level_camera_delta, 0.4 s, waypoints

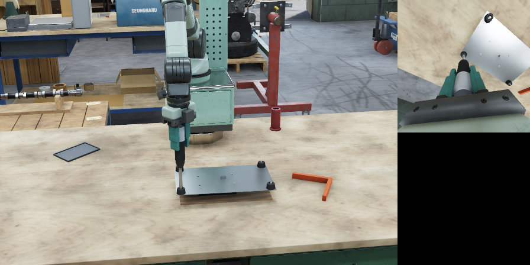R -68 634 1468, -1 100 -1, 67 1 74, 31. Camera 838, -1 38 93, 100 2 0

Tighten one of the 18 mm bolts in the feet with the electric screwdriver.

R502505502501500499469
